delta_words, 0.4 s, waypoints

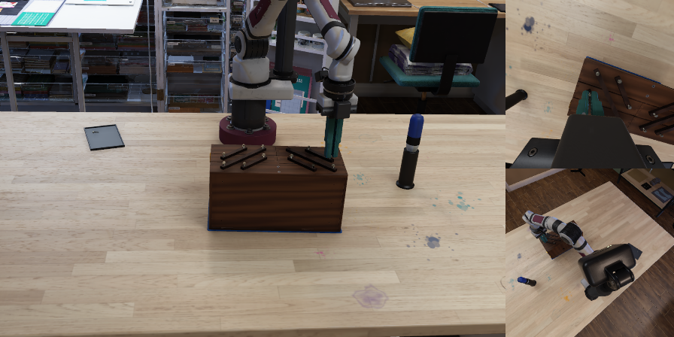R 206 630 1254, 0 100 0, -96 0 -27, 4. Camera 808, 2 48 88, 100 -4 0

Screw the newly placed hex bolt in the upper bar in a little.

R left 1 down 1 away 1 cw 53 close 4
